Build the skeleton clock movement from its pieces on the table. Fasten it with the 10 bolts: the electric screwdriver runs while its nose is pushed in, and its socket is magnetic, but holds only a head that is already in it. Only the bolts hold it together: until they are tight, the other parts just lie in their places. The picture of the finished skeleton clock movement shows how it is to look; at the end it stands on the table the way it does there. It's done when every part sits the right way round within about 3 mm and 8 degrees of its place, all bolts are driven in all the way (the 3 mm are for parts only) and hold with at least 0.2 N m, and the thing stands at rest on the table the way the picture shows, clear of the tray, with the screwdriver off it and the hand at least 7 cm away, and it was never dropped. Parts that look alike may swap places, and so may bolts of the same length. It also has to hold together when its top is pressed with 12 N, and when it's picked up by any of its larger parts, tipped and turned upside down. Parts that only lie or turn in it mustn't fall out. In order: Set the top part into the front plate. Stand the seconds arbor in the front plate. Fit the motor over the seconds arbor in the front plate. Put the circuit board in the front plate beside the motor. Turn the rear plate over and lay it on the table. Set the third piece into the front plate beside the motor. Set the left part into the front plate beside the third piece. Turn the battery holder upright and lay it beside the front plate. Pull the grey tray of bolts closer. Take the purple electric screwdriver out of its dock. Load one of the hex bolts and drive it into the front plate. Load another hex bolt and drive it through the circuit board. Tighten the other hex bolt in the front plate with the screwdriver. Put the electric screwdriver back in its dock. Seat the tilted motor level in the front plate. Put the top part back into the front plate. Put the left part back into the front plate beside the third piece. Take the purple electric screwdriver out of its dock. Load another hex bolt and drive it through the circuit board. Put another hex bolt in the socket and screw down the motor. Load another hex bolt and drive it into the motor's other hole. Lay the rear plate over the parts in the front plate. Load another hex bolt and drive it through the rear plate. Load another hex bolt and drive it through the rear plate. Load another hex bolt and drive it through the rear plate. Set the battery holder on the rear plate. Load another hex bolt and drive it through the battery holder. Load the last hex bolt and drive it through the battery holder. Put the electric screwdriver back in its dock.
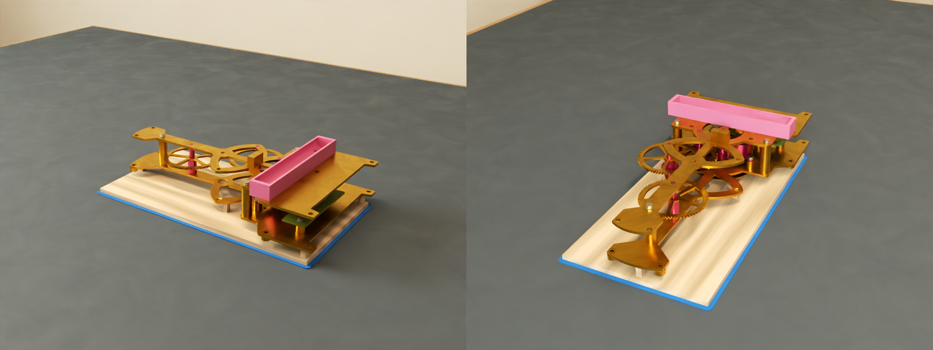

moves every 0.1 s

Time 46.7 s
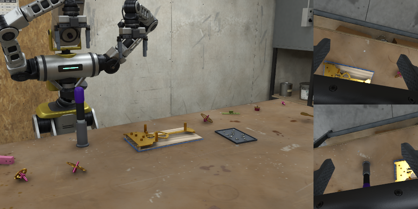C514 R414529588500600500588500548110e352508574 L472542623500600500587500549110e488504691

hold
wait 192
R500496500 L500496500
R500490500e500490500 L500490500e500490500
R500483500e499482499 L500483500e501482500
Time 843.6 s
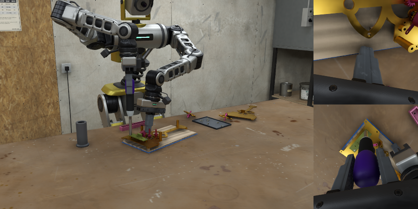C514 R475565539500600495484505599033e411495572 L490611560486598485414480453000e541545625

hold
hold
hold
hold
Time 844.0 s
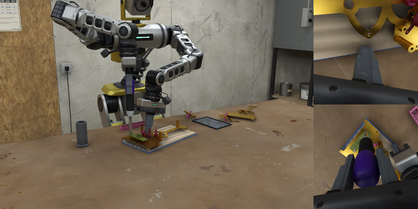C514 R475565539500600494484505599033e411495572 L490611560486598485414480453000e541545625

hold
hold
hold
hold
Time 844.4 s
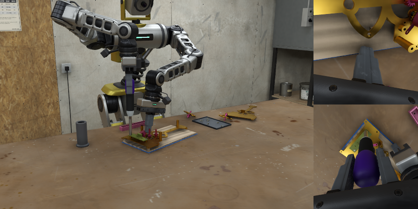C514 R475565539500600494484505599034e411495572 L490611560486598485414480453000e541545625

hold
hold
hold
hold
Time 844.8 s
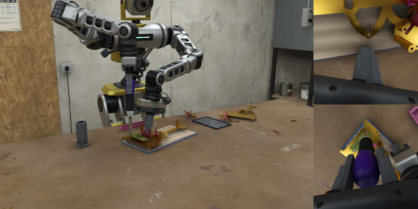C514 R475565539500600495484505599034e411495572 L490611560486598485414480453000e541545625

hold
hold
hold
R500502499499500499500
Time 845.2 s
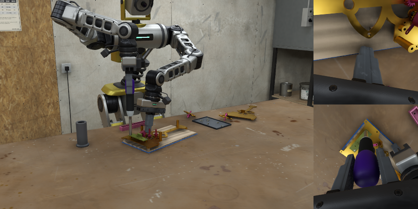C514 R475565539500600494484505599034e411495572 L490611560486598485414480453000e541545625

R500502500
R500502501498500499500
hold
R501502500499500500500
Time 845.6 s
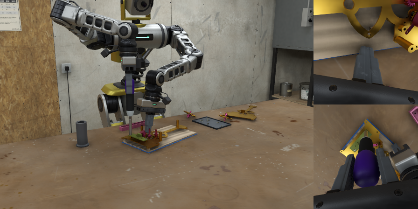C514 R475565540500600492484507598034e410494572 L490611560486598485414480454000e541545625

R501502499499500500500
R501502500
hold
hold
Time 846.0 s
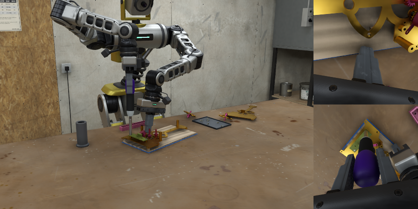C514 R475565540499600492484508598034e411494572 L490611560486598485414480453000e541545625

hold
hold
hold
R500503499
